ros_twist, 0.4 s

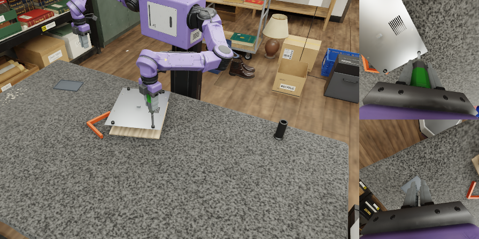R 410 -330 232, 0 0 -100, 0 100 0, 12. L 566 295 200, -1 0 -100, 18 98 0, 33. Base. Camera 1252 940 919, -62 -45 -65, -60 80 1

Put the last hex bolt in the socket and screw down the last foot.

right_twist: {linear: {x: 0.000, y: 0.000, z: 0.000}, angular: {x: 0.00, y: 0.00, z: 0.00}}
right_gripper: {position: 0.012}
left_twist: {linear: {x: -0.003, y: 0.000, z: -0.002}, angular: {x: 0.00, y: 0.00, z: 0.00}}
left_gripper: {position: 0.023}
cmd_vel: {linear: {x: 0.000, y: 0.000}, angular: {z: 0.000}}
